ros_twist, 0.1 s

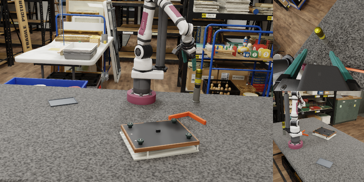R 69 252 243, -53 21 -82, 76 54 -35, 70. Camera 1596 27 608, -94 -3 -33, -5 100 4

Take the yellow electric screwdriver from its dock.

twist: {linear: {x: -0.073, y: 0.063, z: -0.001}, angular: {x: 0.29, y: -0.23, z: 0.60}}
gripper: {position: 0.070}
